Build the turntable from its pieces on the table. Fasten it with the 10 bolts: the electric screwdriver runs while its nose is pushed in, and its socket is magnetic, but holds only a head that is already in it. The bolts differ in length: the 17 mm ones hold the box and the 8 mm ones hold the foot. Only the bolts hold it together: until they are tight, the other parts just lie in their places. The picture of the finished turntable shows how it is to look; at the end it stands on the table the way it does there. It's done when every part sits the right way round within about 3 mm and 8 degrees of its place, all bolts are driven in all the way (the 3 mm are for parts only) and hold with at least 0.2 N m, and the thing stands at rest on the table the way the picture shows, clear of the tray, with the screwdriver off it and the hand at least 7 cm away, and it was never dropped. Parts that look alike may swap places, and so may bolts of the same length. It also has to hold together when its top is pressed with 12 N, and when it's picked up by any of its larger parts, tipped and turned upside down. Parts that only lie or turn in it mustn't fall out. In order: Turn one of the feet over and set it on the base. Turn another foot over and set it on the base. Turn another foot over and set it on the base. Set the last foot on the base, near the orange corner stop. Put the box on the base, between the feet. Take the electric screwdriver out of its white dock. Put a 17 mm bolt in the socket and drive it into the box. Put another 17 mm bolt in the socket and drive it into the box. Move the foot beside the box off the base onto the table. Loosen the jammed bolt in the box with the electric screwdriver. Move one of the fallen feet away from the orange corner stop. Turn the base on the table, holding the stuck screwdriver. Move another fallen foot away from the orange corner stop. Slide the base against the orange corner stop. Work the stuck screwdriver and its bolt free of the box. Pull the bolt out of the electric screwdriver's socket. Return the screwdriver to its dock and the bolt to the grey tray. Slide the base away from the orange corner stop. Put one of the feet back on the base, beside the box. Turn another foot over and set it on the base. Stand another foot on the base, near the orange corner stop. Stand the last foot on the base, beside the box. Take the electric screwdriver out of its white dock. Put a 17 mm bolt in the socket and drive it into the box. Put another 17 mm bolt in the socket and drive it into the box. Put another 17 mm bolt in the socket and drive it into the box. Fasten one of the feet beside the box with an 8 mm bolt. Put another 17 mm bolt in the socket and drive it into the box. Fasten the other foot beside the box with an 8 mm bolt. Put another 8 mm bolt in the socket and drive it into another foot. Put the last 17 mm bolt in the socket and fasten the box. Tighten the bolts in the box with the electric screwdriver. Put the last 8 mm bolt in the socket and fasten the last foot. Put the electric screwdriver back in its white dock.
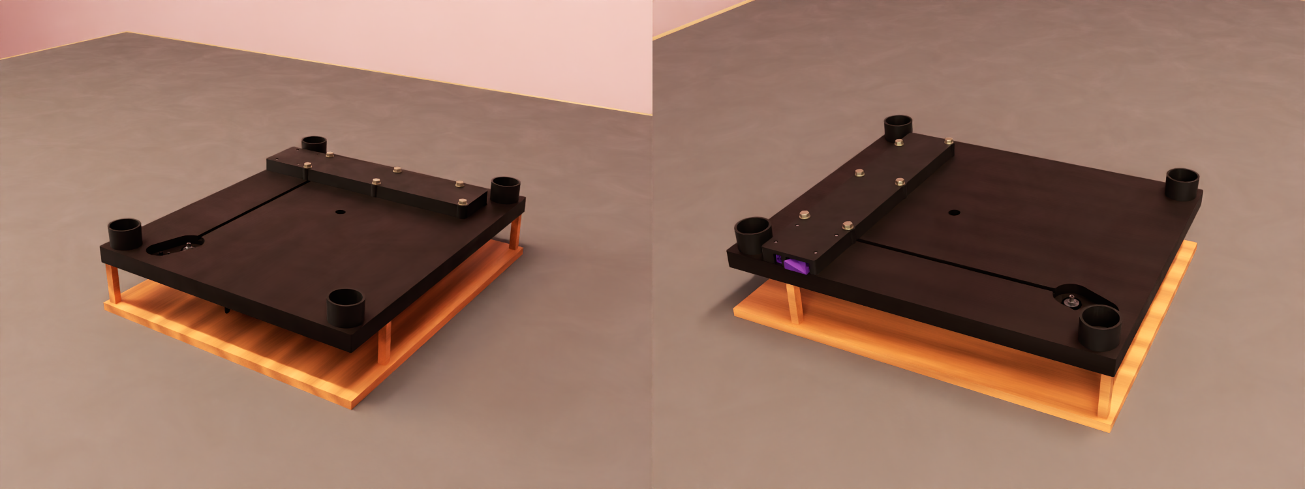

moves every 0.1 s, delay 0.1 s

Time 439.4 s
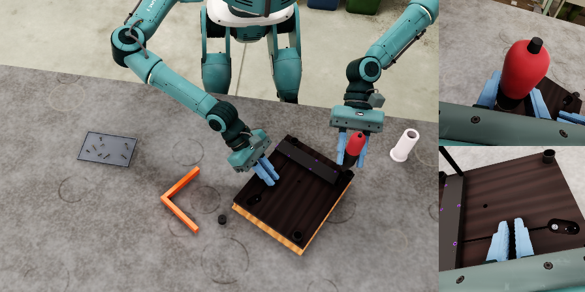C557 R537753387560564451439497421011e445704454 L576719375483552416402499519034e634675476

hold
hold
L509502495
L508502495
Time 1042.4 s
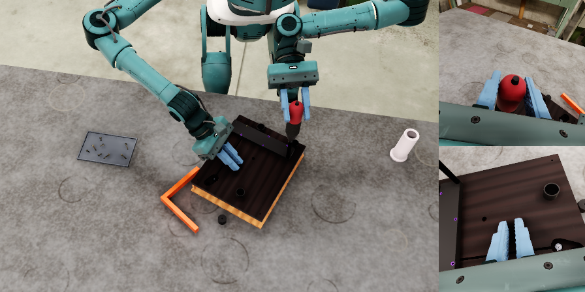C557 R514753398561570463451497413011e426700466 L547704397507540409400506495034e614678464

hold
L494503505501502498500
hold
hold
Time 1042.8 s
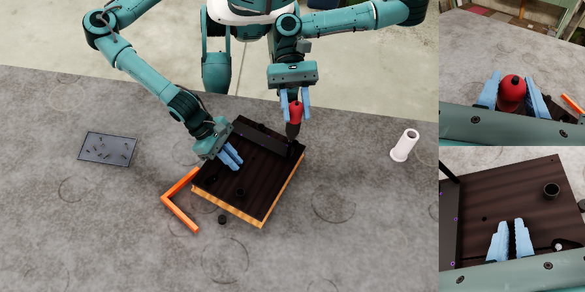C557 R514753398561570463451497413011e426700466 L547704397507540409400506495034e614678464

hold
hold
hold
hold
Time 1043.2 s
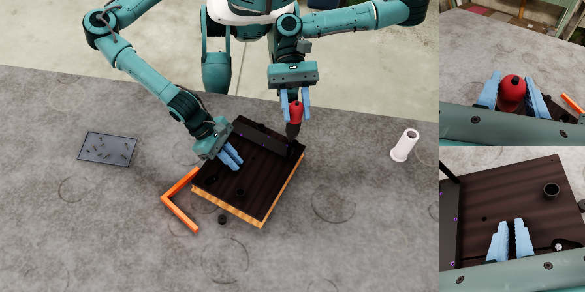C557 R514753398561570463451497413011e426700466 L547704397507540409400506495034e614678464

hold
hold
hold
hold
